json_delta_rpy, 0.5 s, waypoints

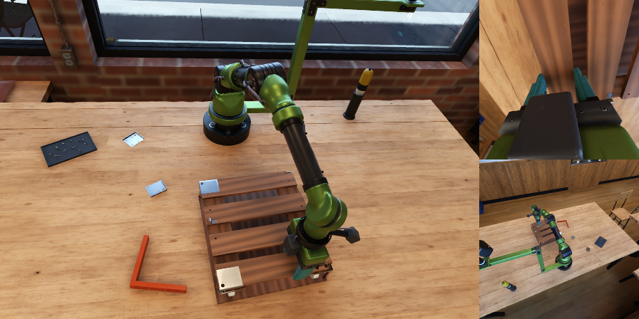R 552 105 88, 0 -4 -100, -99 -11 1, 55. Camera 837 -120 778, -66 14 -74, 12 99 8

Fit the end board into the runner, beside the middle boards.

{"arm": {"position": {"x": -0.1, "y": -0.3, "z": -2.2}, "rotation": {"roll": 1.0, "pitch": -0.2, "yaw": 0.0}, "grip": 0.49}}
